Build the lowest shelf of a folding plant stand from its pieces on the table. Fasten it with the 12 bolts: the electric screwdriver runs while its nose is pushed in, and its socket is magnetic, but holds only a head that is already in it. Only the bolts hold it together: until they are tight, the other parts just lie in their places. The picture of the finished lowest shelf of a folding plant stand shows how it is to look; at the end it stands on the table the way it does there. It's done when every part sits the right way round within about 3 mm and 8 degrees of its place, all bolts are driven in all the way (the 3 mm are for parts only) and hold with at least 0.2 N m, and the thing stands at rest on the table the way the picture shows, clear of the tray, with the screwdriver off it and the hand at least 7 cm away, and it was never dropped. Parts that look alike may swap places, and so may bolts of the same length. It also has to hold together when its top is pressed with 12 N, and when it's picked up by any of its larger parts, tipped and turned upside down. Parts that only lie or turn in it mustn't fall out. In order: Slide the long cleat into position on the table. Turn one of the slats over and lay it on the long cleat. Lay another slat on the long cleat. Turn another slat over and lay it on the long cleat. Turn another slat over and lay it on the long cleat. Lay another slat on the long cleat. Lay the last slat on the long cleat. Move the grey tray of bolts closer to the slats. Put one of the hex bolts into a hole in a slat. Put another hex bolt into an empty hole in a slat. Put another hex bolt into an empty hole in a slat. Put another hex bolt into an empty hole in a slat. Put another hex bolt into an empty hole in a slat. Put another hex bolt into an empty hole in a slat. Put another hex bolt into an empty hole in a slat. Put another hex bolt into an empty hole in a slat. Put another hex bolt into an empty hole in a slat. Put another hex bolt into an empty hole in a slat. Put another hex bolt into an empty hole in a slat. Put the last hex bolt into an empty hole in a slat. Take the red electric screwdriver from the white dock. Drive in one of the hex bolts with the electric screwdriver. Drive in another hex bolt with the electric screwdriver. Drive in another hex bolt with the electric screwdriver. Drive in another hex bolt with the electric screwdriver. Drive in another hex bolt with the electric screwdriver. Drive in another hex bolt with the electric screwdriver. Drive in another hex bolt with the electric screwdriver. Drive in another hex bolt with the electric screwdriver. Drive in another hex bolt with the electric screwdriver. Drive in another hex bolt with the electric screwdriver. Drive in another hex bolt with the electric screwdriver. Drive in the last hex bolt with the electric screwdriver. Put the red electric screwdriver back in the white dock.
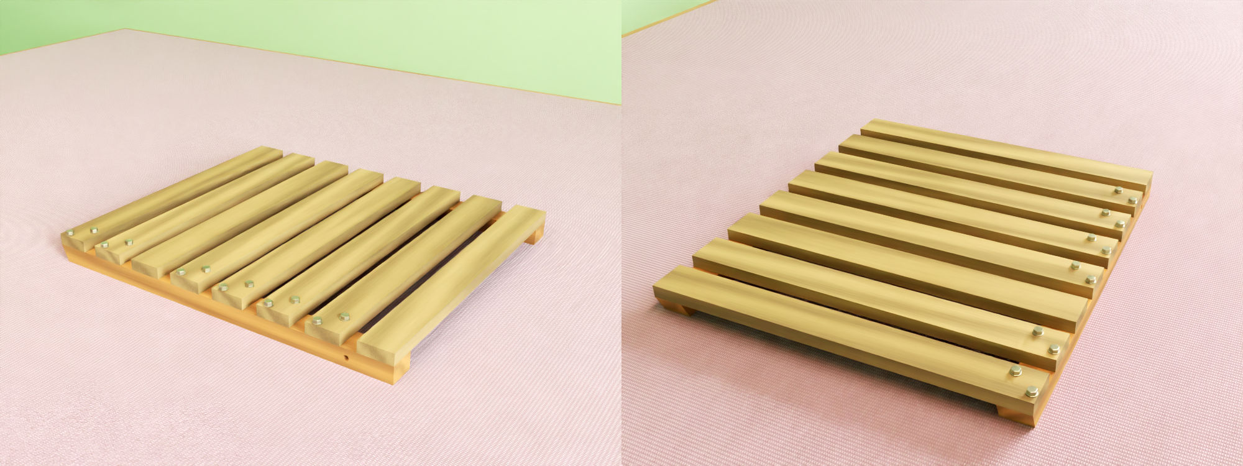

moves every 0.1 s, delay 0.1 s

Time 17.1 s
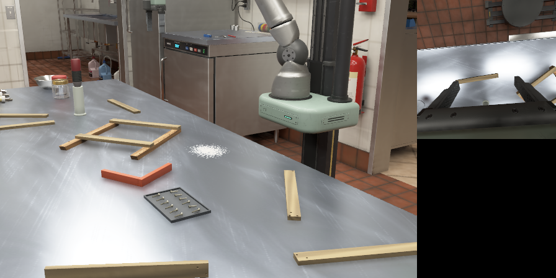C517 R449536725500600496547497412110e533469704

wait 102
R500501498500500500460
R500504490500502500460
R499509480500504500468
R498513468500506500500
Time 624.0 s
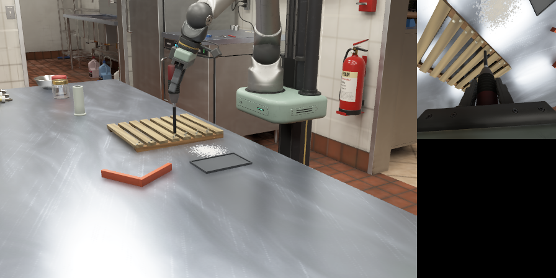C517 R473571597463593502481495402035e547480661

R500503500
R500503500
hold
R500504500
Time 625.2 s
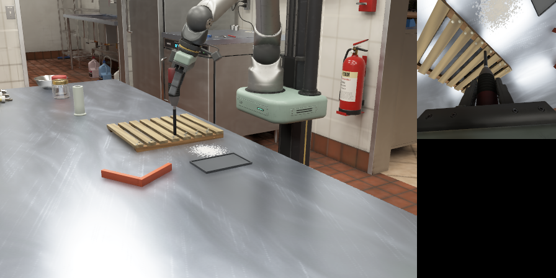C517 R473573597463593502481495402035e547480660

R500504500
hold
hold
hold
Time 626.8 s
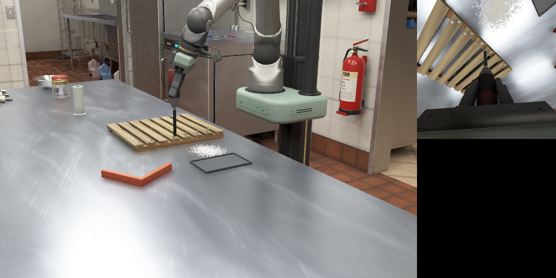C517 R473574597463593502481495402035e547481660

hold
hold
hold
hold
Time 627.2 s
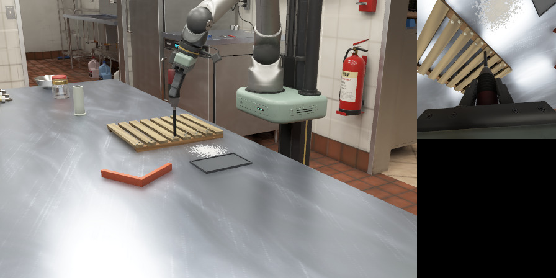C517 R473574597463593502481495402035e547481660

R500505500
hold
hold
hold
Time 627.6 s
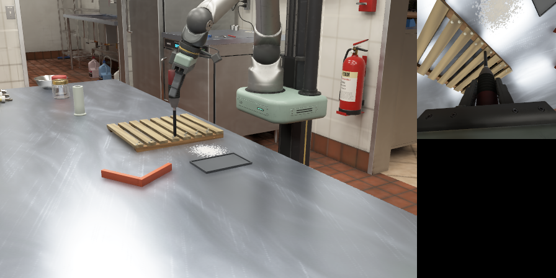C517 R473574597463593502481495402035e547481660

hold
hold
R500505500
hold
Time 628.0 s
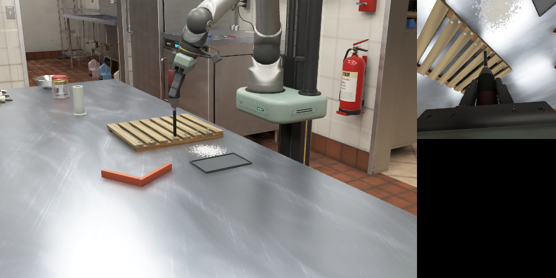C517 R473574597463593502481495402035e547481660

hold
hold
hold
hold
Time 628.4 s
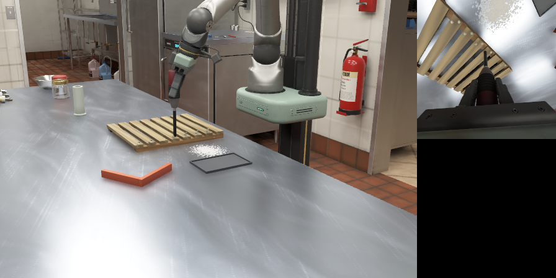C517 R473574597463593502481495402035e547481660

R500505500
hold
hold
hold
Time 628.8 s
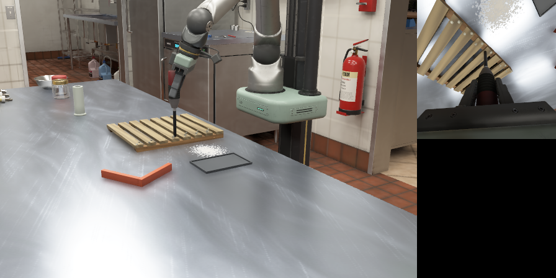C517 R473574597463593502481495402035e547481660

R500505500
hold
hold
hold
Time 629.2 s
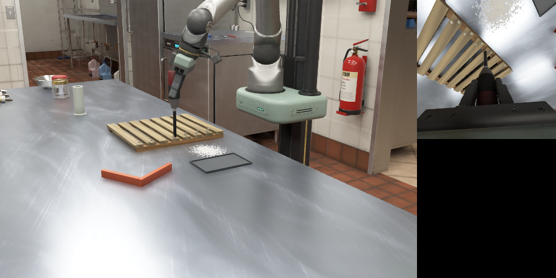C517 R473575597463593502481495402035e547481660

R499505499
R499505500
hold
hold
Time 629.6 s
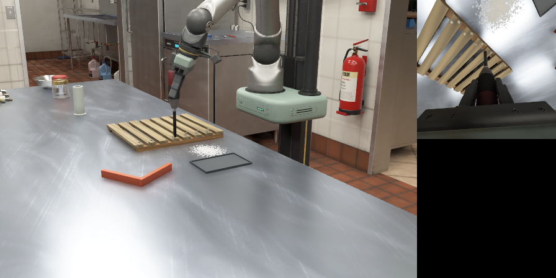C517 R473575597463593502481495402035e547481659

R500505500
hold
hold
R500506500
hold
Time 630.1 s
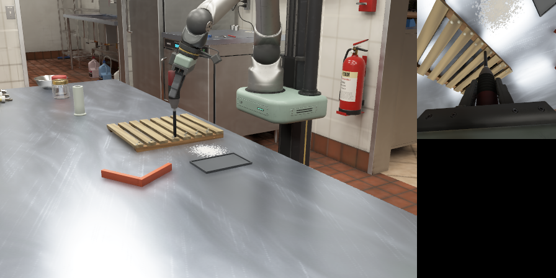C517 R473575597463593502481495402035e547481659

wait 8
R500505500
R500503500
R499500499
R499498496503500499500
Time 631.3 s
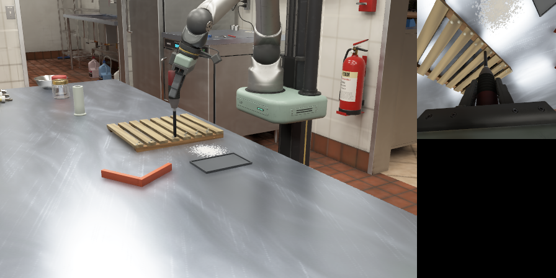C517 R473574597463593502481495402035e547481660

R498499492506500499500
R496501486511500498500
R494502480515500497500
R493503477517500498500
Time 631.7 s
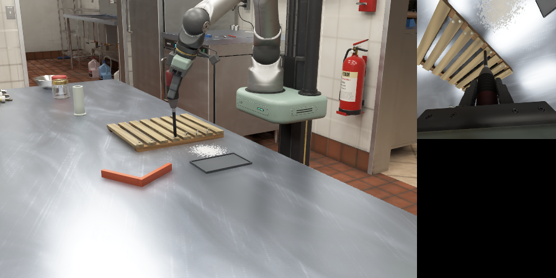C517 R472574594466593512481506402035e544487654

R494504477516499499500
R495505479515499499500
R496506481513499499500
R498503487509499500500
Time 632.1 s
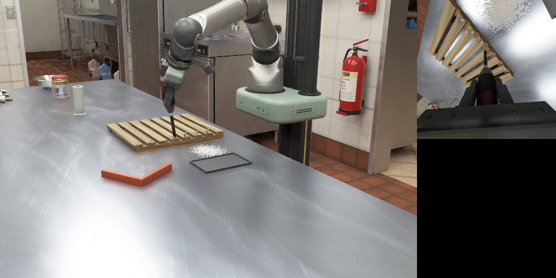C517 R470577584471587540482536408035e534510639

R499498493504500500500
R501490500499500500500
R502485506495500501500
R503483511489500503500
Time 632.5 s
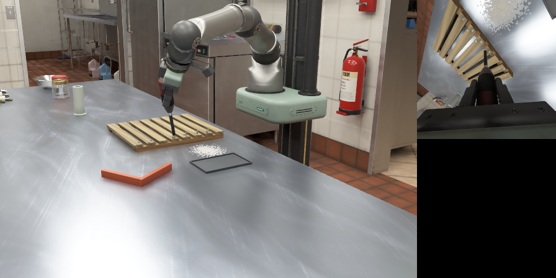C517 R470576582471585543482539410035e529521636

R503485514483500503500
R504487515481500503500
R503491515482500503500
R503496516482500503500
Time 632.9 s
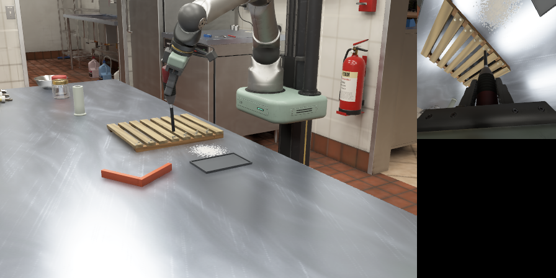C517 R471570587467591524481518403035e540496646

R503498516483500503500
R503499510490500502500
hold
R501500499500500500500
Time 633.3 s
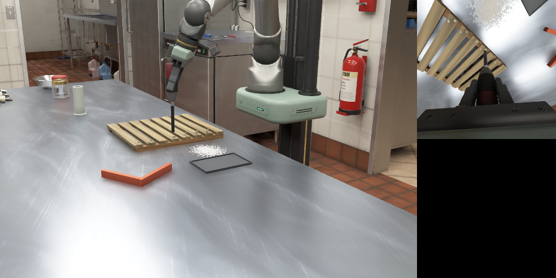C517 R472568593463593502481495402035e545482659

R500499500
hold
R500499500
hold
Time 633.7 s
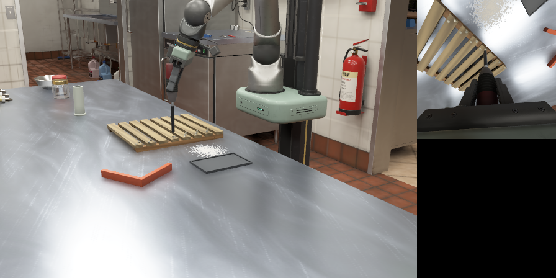C517 R472568593463593502481495402035e545482659

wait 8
R500502499
R499505498
R499506499
R500504500
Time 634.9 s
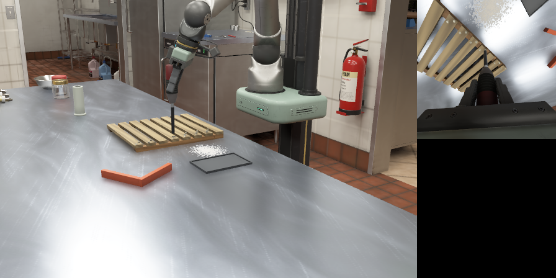C517 R472570592463593502481495402035e545482658

R500503500
R500503500
R501503501
hold
